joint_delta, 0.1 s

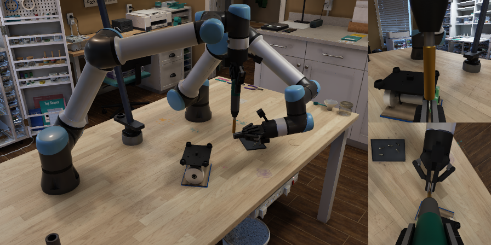R joints 41 31 47 78 90 -13, 500 144 372, 0 0 -100, 81 -58 0, 35. L joints -4 38 84 45 50 9, 516 161 154, -69 -70 -18, -71 70 0, 3. Camera 1244 -912 855, -62 64 -45, 72 69 -2

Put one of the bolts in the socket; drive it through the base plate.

R500500498499500500490 L500500500500500500497
